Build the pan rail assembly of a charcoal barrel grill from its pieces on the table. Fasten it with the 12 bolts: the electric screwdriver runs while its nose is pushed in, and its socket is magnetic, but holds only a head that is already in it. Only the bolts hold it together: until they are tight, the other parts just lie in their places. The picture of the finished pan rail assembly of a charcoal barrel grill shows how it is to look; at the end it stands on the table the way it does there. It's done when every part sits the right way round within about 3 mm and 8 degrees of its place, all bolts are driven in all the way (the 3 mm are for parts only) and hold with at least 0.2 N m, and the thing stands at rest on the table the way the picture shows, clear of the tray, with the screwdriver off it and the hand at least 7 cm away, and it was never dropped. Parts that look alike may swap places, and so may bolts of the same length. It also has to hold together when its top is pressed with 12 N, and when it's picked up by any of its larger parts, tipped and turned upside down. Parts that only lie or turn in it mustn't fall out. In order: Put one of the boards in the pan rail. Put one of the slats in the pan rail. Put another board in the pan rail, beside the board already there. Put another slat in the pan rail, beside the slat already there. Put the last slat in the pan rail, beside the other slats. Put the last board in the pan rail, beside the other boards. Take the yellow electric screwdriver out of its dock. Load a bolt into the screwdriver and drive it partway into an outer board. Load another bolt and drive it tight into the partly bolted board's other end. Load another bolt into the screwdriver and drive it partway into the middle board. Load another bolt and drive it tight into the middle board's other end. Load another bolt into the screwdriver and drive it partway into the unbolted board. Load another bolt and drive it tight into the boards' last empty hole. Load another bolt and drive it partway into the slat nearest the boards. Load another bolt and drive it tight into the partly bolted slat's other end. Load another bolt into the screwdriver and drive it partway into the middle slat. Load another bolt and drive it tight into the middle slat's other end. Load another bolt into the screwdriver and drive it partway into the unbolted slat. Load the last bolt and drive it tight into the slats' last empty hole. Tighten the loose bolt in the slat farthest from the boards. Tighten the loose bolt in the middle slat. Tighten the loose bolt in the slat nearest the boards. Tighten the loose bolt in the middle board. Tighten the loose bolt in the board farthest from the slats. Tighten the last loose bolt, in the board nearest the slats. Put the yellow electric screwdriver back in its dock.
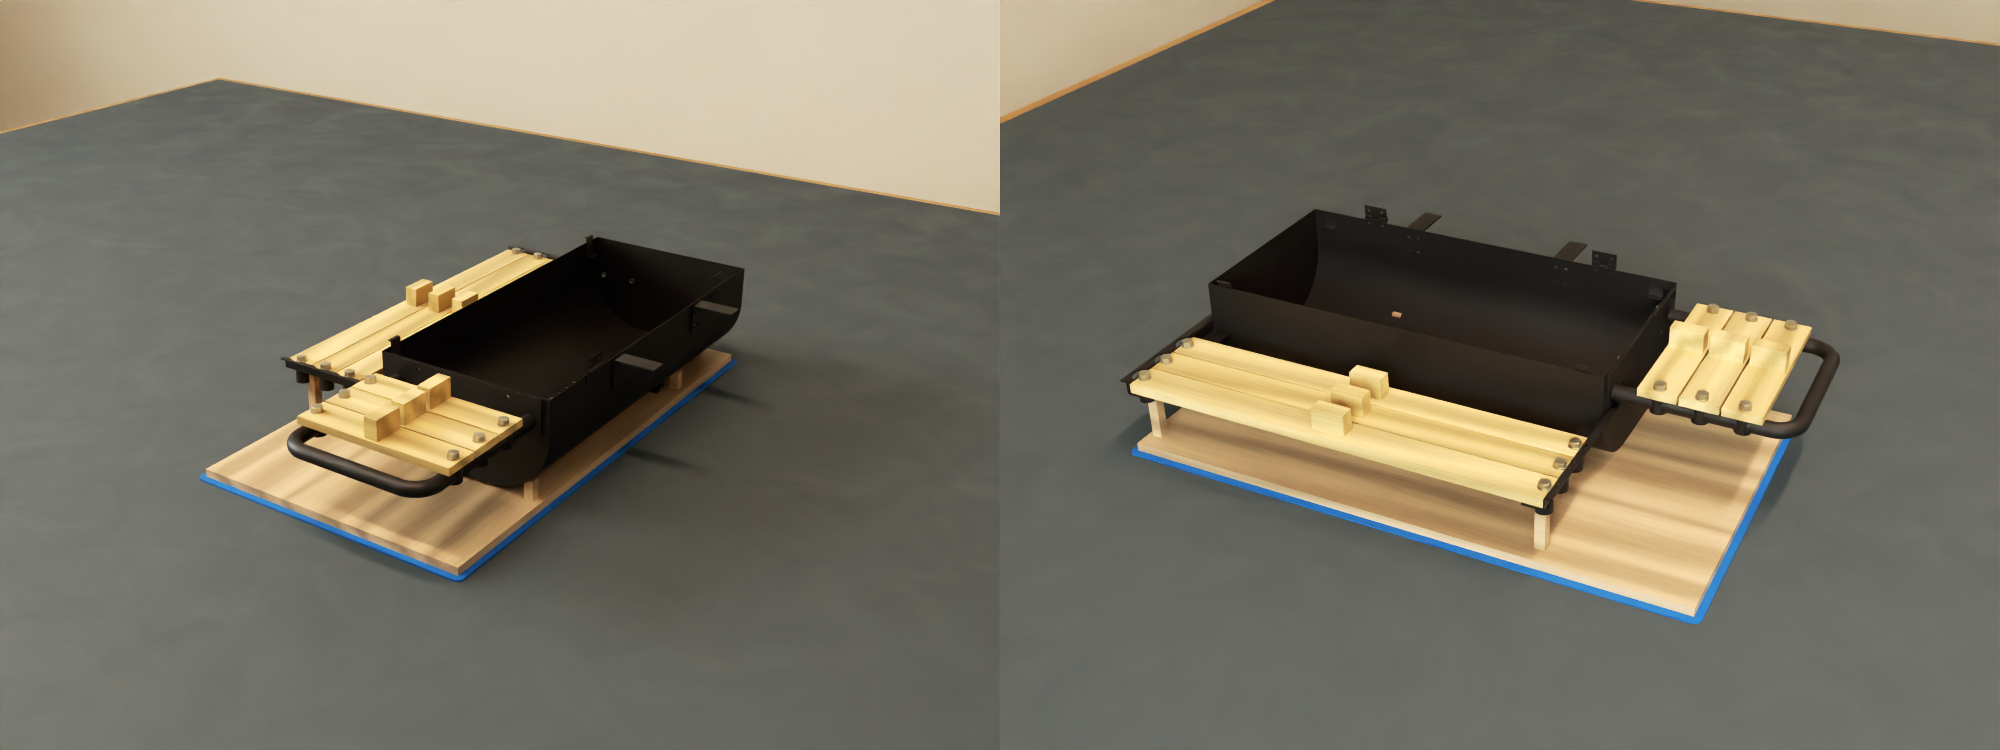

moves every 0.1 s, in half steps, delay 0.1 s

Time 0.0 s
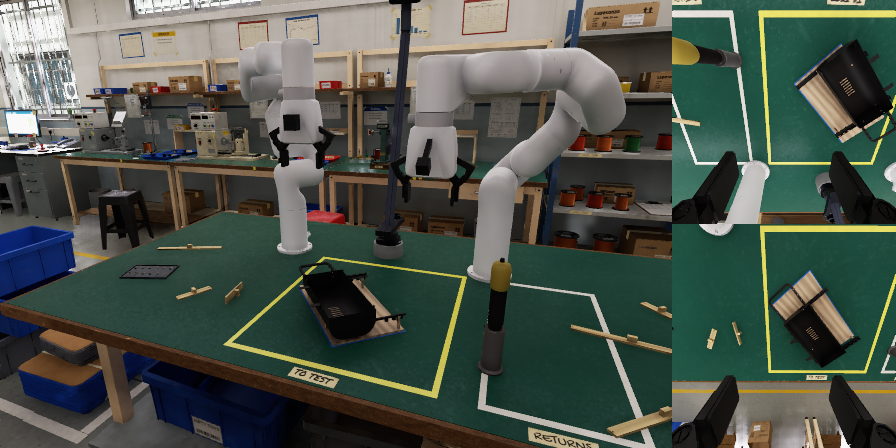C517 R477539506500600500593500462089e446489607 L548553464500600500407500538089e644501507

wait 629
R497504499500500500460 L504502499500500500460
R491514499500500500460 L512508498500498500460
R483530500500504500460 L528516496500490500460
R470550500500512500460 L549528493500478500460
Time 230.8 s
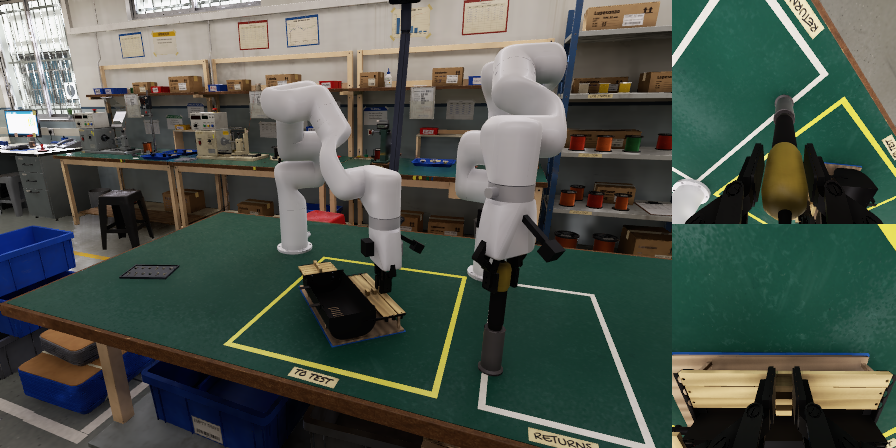C517 R526613488500600501532501405017e471499560 L573581425500600500410500456035e606489522

hold
hold
hold
hold
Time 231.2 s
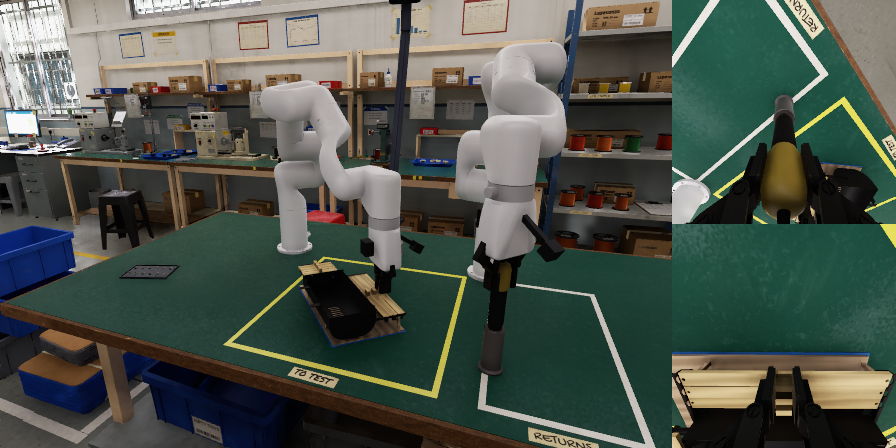C517 R526613488500600501532501405017e471499560 L573581425500600500410500456035e606489522

hold
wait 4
Re487502494
hold
hold
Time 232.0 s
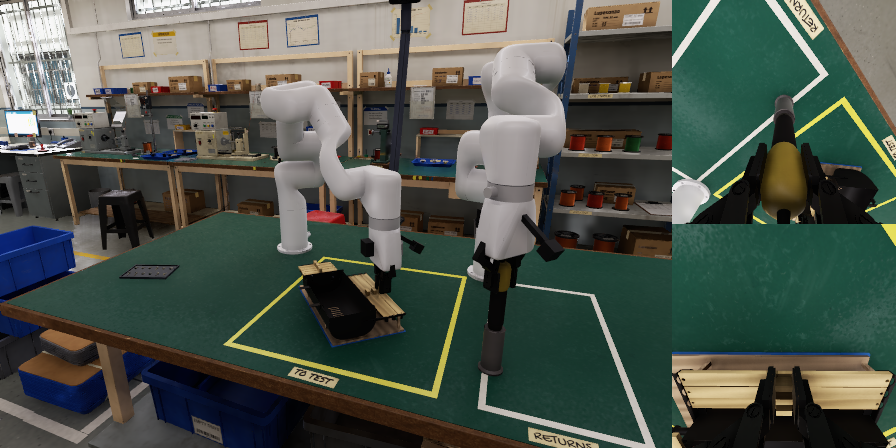C517 R526613488500600501532501405017e469499559 L573581425500600500410500456035e606489522

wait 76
R500500500500500500515 L500500500
R500500500500500500513 L500490500
L500476500
L500448500
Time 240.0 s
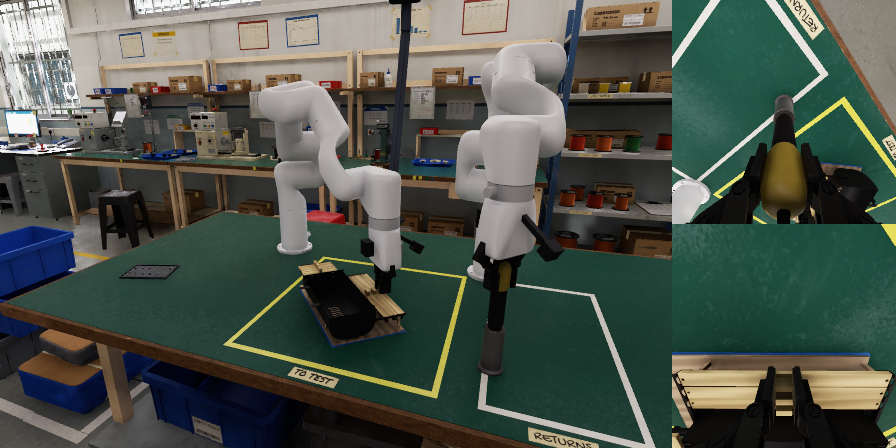C517 R526613488500600501532501405019e469499559 L573581425500600500410500456035e607489522

L499422498
L499402496
R500498500 L497396499
R500490500 L494394506
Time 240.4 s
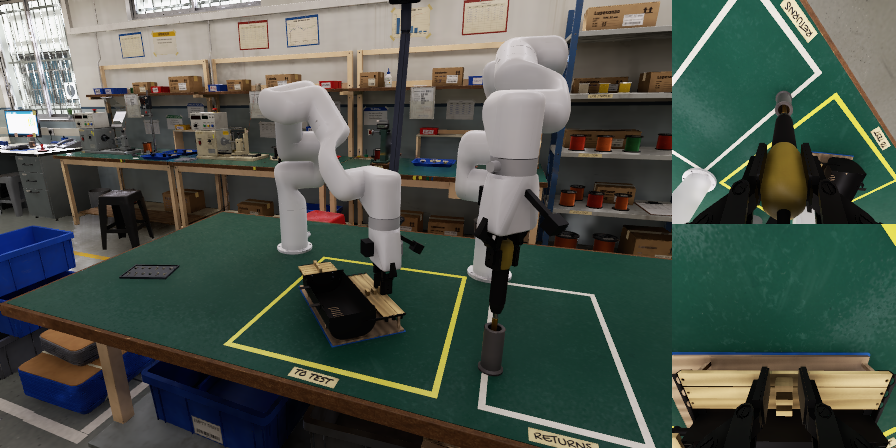C517 R526614488500600501532501405030e469499559 L573565425500600501410500456035e609488525

R498478501500500500479 L483406519500502500500
R491462503 L460440542500506500500
R477454508500502500500 L437470563500510500500
R448456516500510500500 L424498574499518498500
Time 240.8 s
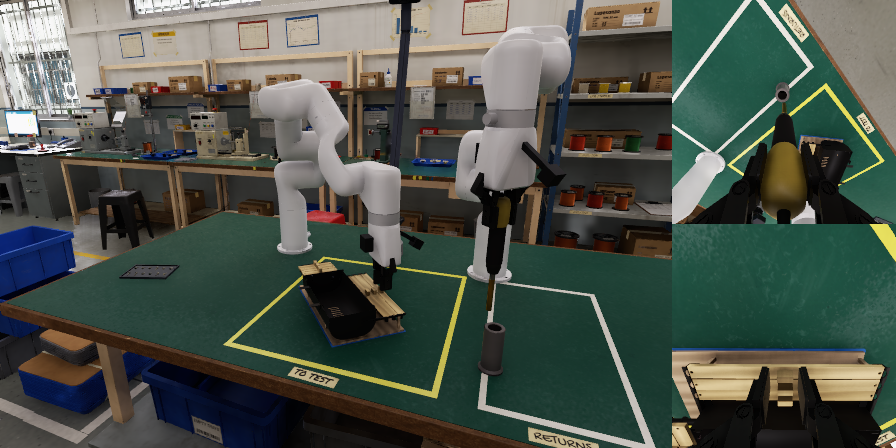C517 R524607489500600500531500405022e468496564 L566549433499600500409500459035e611488530

R422466526500522500500 L419504578500526500500
R397474528501542502500 L416498579500536500500
R396482531501556502500 L420498580500540500500
R397486528501570504500 L419496582500542500500
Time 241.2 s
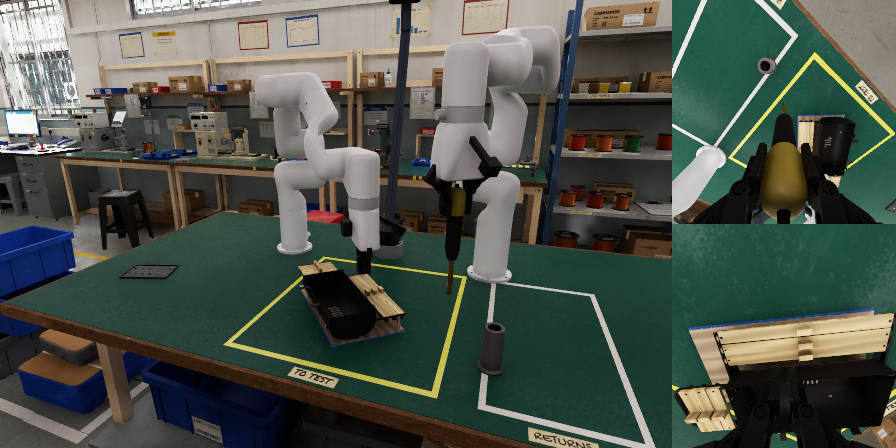C517 R506601494499600500506500400008e464490578 L550550449500600500402500481035e614487534

R408488527501576504500 L419498582501544502500
R418492525502580506500 L420502580502544499500
R419496523502580506500 L422500579500544500500
R423496523503578503500 L422498579500542500500
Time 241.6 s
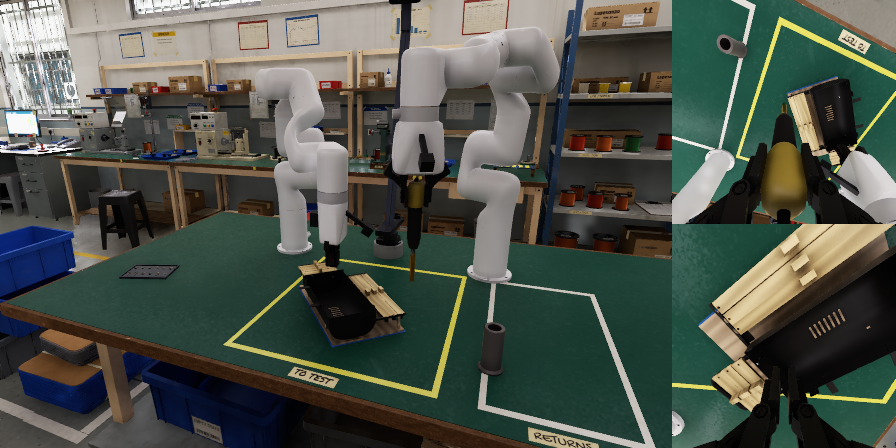C517 R488599500497600502452500412008e463488588 L533550466500600500401500512035e613487536

R422498526503580503500 L420498580501542502500
R424500525503580503500 L420500580501542502500
R427504526503578503500 L423502581500544500500
R422504526505580502500 L423498581500544500500
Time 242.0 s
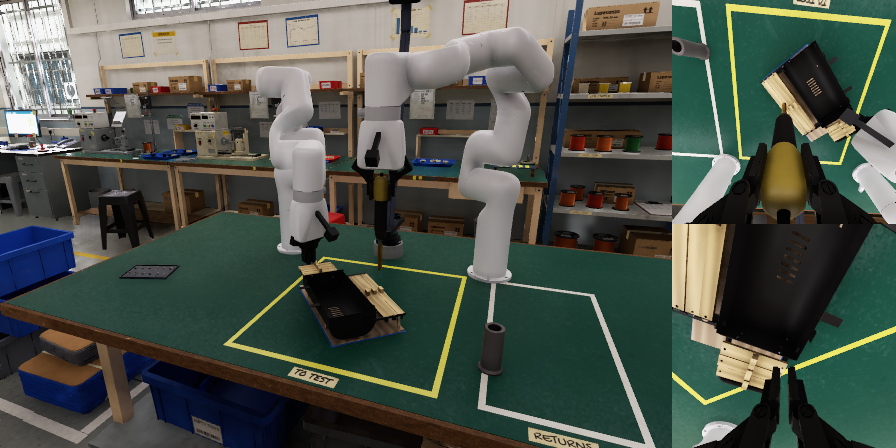C517 R475599504497600505416500445008e462488594 L519551480500600500407500537035e610487535

R425504527505580502500 L421496581500544500500
R422500526504582501500 L418496580501542502500
R427498526504580501500 L418502580500542500500
R424496525504578501500 L421504577500542500500
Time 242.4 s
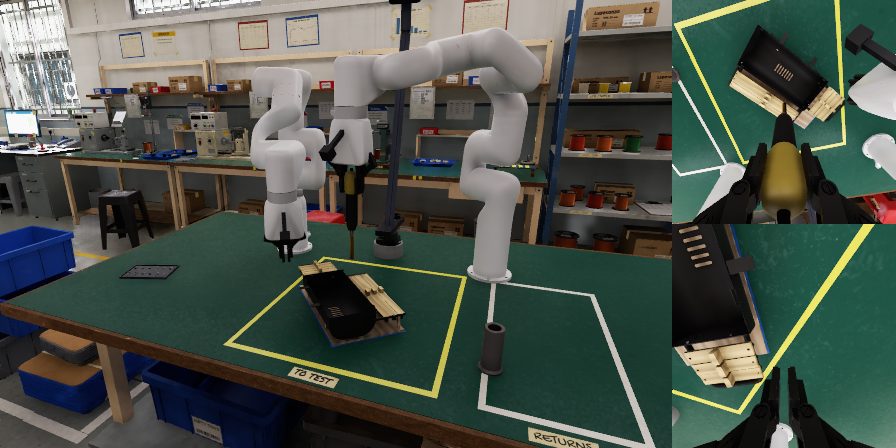C517 R457599510501600509400501507008e462487598 L501551498500600500425500567035e602488532

R422498526504580501500 L420502580500544500500
R423498521504580499500 L421498577500544500500
R427502522506578498500 L421498575500542500500
R423500521504580499500 L418500578501540502500
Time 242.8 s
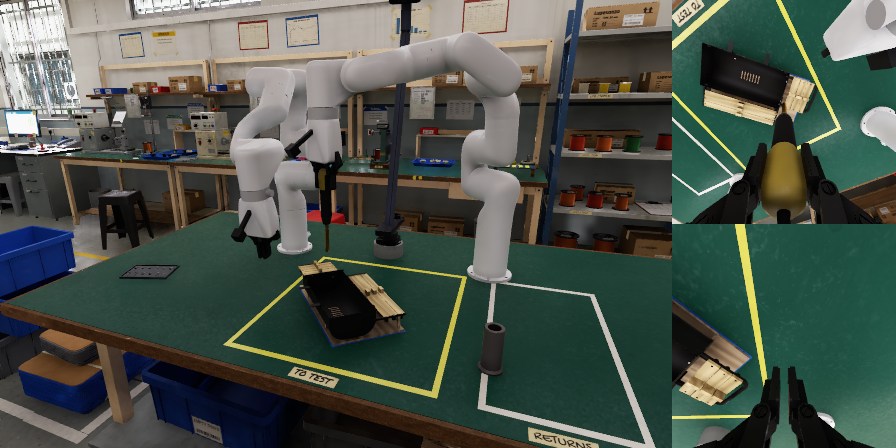C517 R441599515508599510420500560008e462487599 L484551514501600500450500586035e589491530

R425500521503578497500 L420504580501534502500
R423500521501580497500 L426504573500526500500
R423500523503580497500 L435502568500518500500
R425500523501578497500 L449502552501510502500
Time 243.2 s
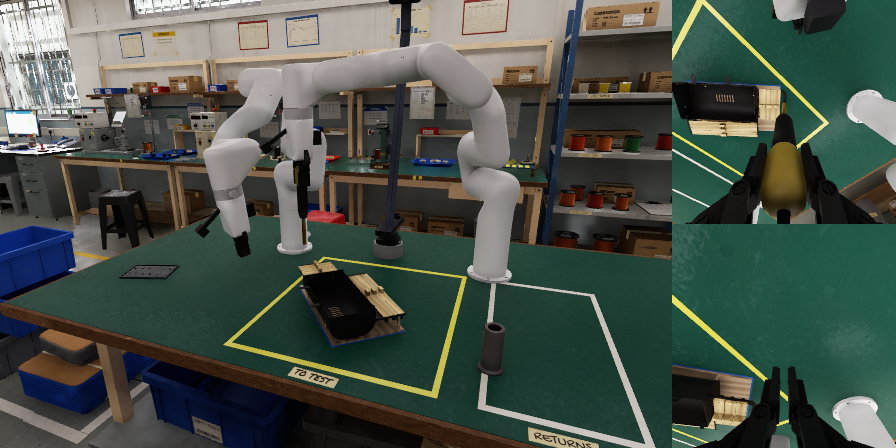C517 R426599520514599505465500594008e461487599 L469552530501600500467500595035e575497529

R425500521501578497500 L461500539501506502500
R426502520501578496500 L475500524
R425502521501580496500 L483498519
R425500521499580496500
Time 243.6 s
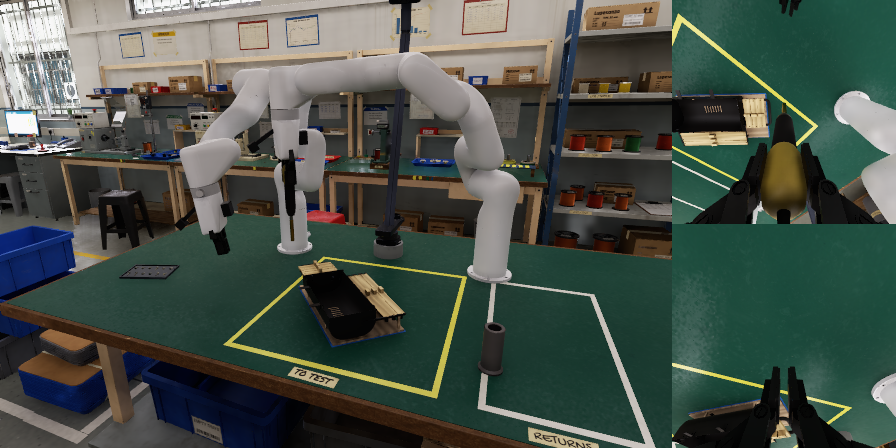C517 R411599524518598497520500598008e459487597 L463552536501600501470500595035e568501530

R425500521499580498500
R425502523499580498500 L500498500
R427504522497578497500
R425506521495578498500
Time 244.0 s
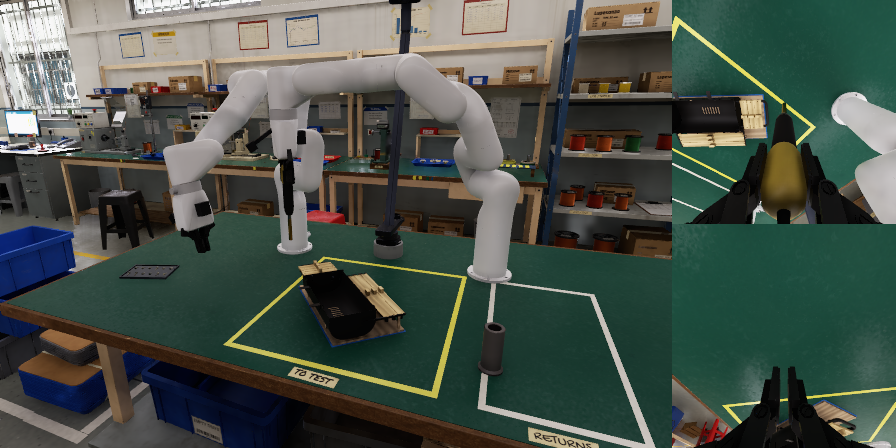C517 R396600528515598486570499572008e456487596 L463552536501600501470499595035e568501530

R423510521497580499500
R423516521497580499500
R419522523496580499500
R414534527496574499500
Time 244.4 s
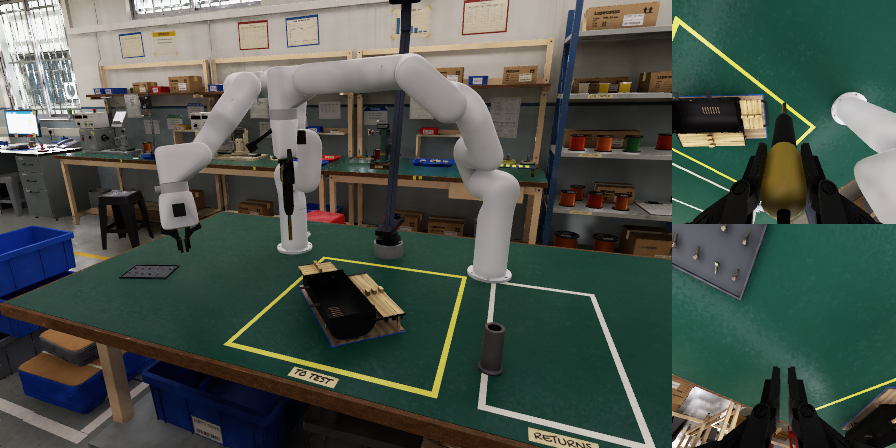C517 R381602532508597478596499529008e451488593 L463552536501600501470500595035e568501530

R409542526496564501500
R415544528499548503500
R424542525499532503500
R442536516499516503500
